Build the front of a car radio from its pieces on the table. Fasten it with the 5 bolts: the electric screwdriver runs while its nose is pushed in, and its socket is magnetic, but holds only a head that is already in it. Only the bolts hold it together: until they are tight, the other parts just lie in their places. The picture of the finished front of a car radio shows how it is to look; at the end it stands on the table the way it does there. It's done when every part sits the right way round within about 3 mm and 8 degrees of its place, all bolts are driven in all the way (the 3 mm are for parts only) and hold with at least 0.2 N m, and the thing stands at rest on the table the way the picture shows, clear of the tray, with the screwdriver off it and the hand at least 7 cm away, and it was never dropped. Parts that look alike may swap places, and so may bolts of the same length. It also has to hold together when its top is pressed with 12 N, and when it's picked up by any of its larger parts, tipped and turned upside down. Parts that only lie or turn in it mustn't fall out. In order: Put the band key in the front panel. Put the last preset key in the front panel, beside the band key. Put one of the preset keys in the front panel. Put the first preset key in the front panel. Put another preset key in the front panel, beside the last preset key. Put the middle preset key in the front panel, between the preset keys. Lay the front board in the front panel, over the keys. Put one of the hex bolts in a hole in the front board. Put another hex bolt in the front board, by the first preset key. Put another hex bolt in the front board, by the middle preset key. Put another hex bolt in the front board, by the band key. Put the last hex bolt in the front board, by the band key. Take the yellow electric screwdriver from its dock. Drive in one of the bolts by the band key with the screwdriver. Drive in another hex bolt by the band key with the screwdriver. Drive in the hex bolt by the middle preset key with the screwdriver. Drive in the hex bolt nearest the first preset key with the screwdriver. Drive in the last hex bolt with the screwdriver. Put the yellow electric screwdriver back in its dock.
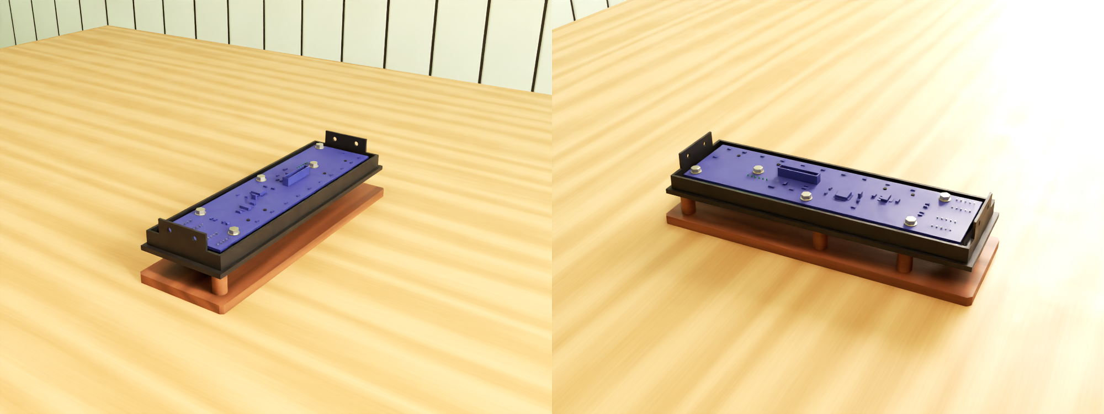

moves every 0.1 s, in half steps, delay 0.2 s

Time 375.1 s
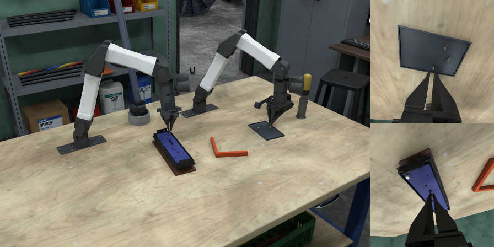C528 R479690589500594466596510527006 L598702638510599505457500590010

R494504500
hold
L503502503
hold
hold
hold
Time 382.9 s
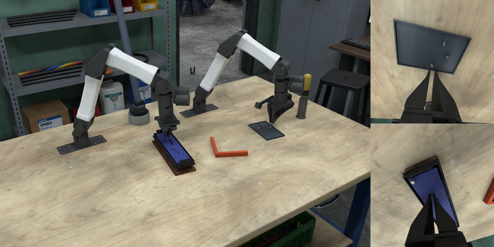C528 R478696589496600492596506527006 L599702639510599506457499590010

R501504496
R500498500
R500490500
R501476498
R502464501
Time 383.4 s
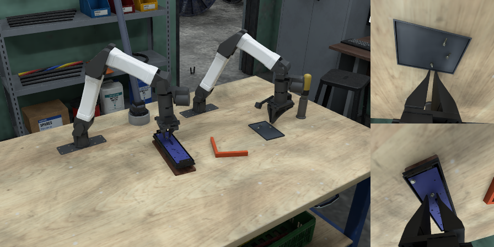C528 R478696589496600492596506527020 L599702639510599506457499590010

R500462500
R500468500
R500478500
hold
hold
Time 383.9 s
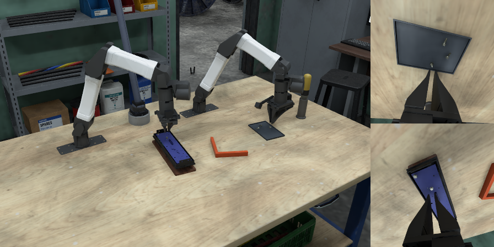C528 R478689589495600493596507527011 L599702639510599506457499590010

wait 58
L502504501
L502508501
L501514503
L499522502502502501500
L499526502
L498528499
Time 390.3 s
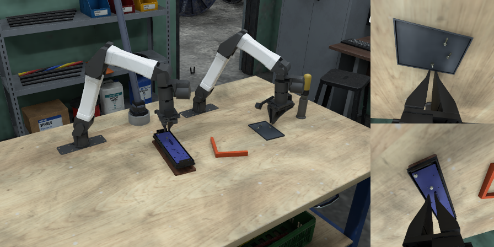C528 R478689589495600493596507527011 L599704638511599506458499591010

L499524497
L499520497
hold
hold
hold
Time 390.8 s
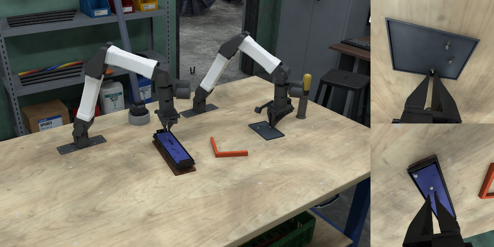C528 R478689589495600493596507527011 L599708638510599506458499591010

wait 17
L498512499500502500490
hold
hold
L498512499501500503500
hold
hold
R510496502501500496506 L497506501
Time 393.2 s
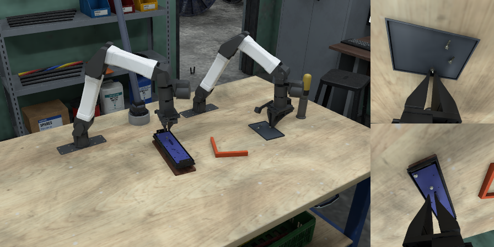C528 R478689589495600493596507527011 L599708638511599505458500591003

R524498505504498491500 L497500501
R550506508507496481500 L489490494499500502500
R580514515511494472497 L484476485496500505500
R603516522515490467500 L469468469489498507500
R613514528517488461500 L447466452481498510500
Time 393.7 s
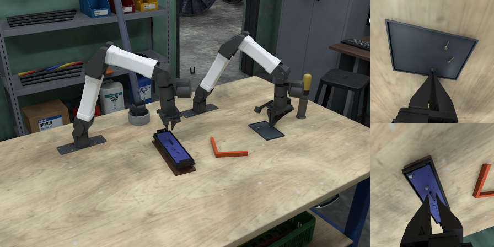C528 R482688590501600495596500528017 L598707638509599505459499591002

R615508529516486457500 L430468442475498514500
R617500531515482454500 L419472437476498519500
R615494530512480456500 L412474439476498523500
R606494531512480457500 L406476443476496525500
R586494526509484465500 L402478448479496528500
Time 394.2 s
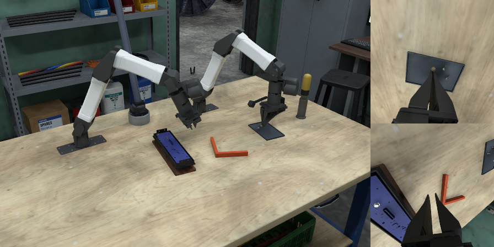C528 R509691597533594510587465535014 L585701627499600490457508590002

R563494520508486473500 L397482455482496532500
R544496512505490481500 L393484460483496534500
R528498511502494488500 L391486467486496537500
R518498504501496492500 L393484472488496536500
L405484479491496535500
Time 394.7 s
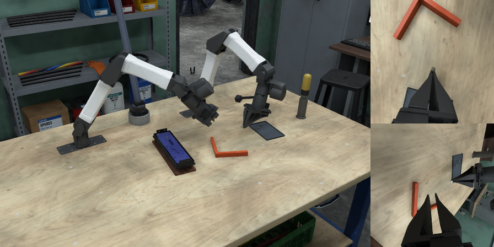C528 R528689603555580523569441541014 L560696614475593473451512587002

L422484486493496529500
L443488491496496522500
L463490497497498514500
L477492498498500510500
L485496499
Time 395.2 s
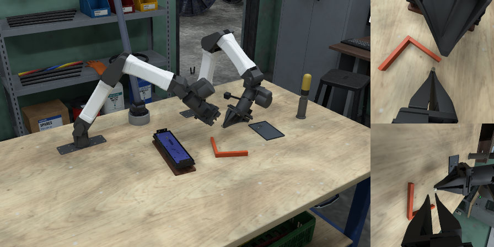C528 R530688603557578524567438541014 L539693610452581466446504584002

hold
hold
hold
hold
hold
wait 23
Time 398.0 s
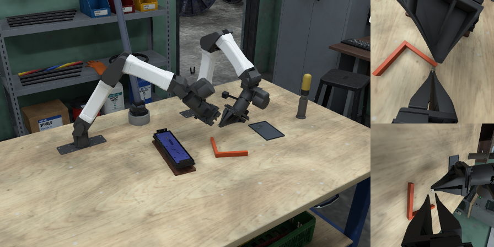C528 R530688603557578524567438541014 L536692610449579466446502584002

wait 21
R504504501
R506506502499498502500
R507508503499496504500
R507510503499496504500
R509512504499496504500
R509514505498494506500
R509514505498494506500
R507514505498496506500
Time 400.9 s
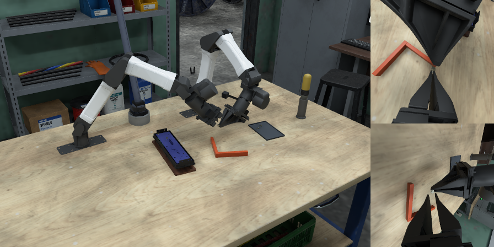C528 R531690603555580525568440543014 L536692610449579466446502584002

hold
R506506502499498502500
hold
hold
hold
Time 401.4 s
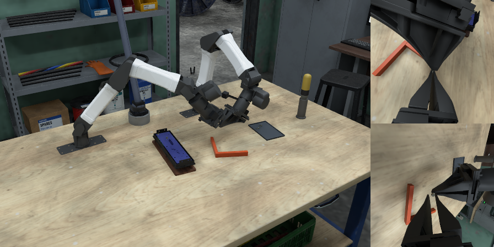C528 R533692604551582525568443546014 L536692610449579466446502584002

hold
R499504502499498502500
hold
R500504504
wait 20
R503506503
R505506504
hold
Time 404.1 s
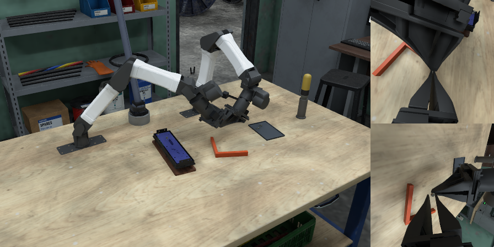C528 R533692604551582525568444547014 L536692610449579466446502584002

hold
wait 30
R501504503500500500486
hold
hold
hold
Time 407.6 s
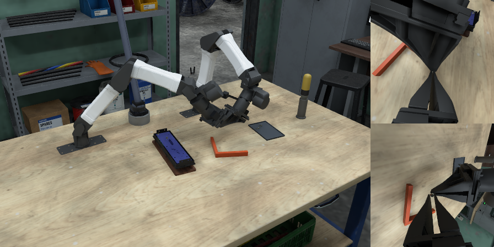C528 R534692604551582525568443547006 L536692610449579466446502584002

L498496499499500502515
L498496499499500502510
hold
L504494501
R499504502 L512490507498502499500
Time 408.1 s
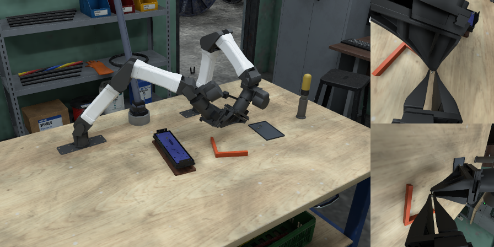C528 R533692604551582525568444547006 L536692610448578466446501584012

R493504495496498500500 L518484513494510493500
R481504488490496503500 L522484521488520487500
R460498476483494506500 L520492527482534478503
R441490458476492508500 L515500529478544473500
R424486446470490510500 L512506530477552470495
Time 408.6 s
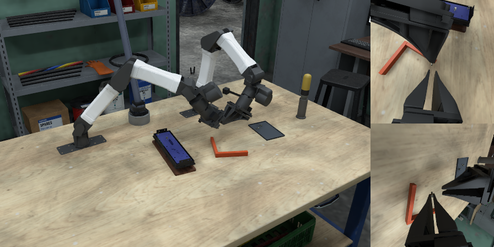C528 R530694601548585521569448551006 L540689614450580466458512590015

R414486438468488511500 L514508531478554468500
R407490441468488516500 L517508528478556468500
R403494446470488518500 L520508527478556468500
R397496450471486519500 L524510528477558470500
R396494452473486520500 L525512531481558471500
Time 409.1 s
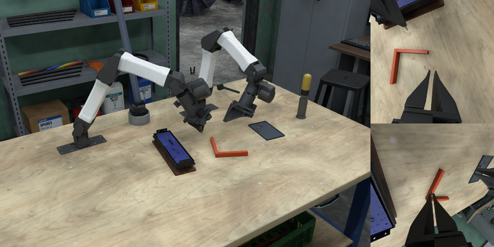C528 R512692589539592504567469567006 L542691620457585471503533594010

R395492454475486521500 L527512530483562472500
R398490457477484521500 L530512528483562472500
R409494468482486519500 L533514525484562475500
R427498477485490516500 L535516526486562475500
R450504485489494511500 L540514524486564475500
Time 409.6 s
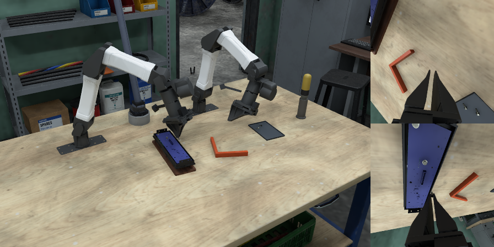C528 R488691577524596487560496580006 L548694627464591477557541572010

R471506491495496509500 L539512521487564478500
R482508496 L540510517489564479500
R491506496 L542510518491566479500
L544508514491564479500
R499500497498500499500 L543508510492566482500
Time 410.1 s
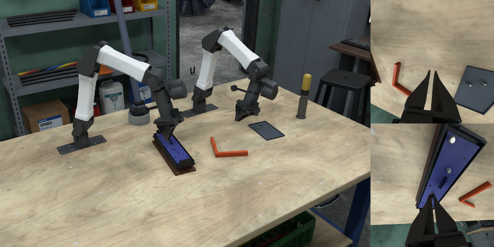C528 R479692575518597482557505582006 L559698633473595485593530520010

R499500497 L545508506493566485500
L544506504493566485500
L544506504495568485500
L540508500498568489500
L541510498498568489500
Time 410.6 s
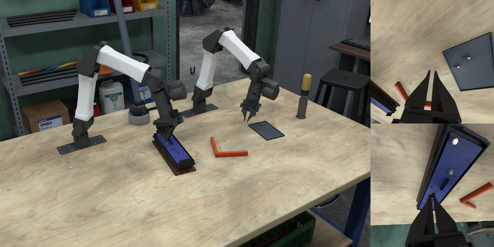C528 R479693575518597482557505582006 L569699635479597491594517469010

L538512495499568491500
L534510496500564494500
L527510495501558496500
L520508493500546496500
L513506494501532498500
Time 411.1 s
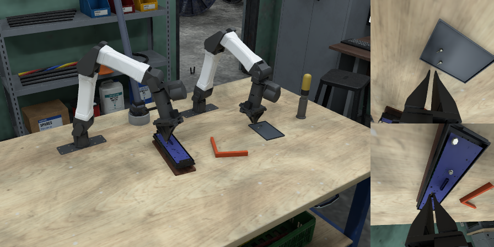C528 R479693575518597482557505582006 L578702635484599501563510423010

L507504498501520498500
L503504497501514498500
hold
hold
L500500500502502501500
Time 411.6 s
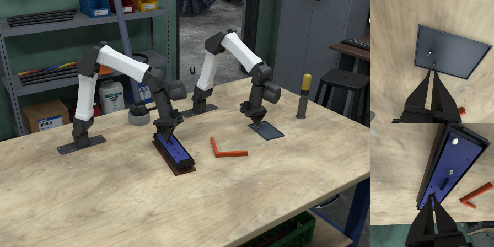C528 R479693575518597482557505582006 L580702633487599504545509411010

hold
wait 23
R498502499501500498500
R497508501503500497500
R498512506505498498500
R499514504506498496500
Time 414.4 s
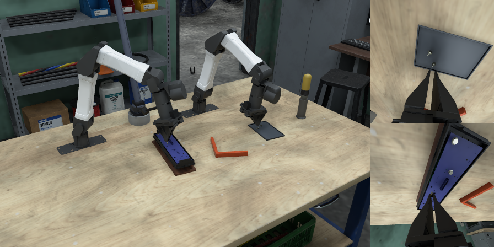C528 R479693575518597482557505582006 L580702634487599504545510411010

R499512502
R499510502
R500506504500500500500
R498502506502500501500
R495502507
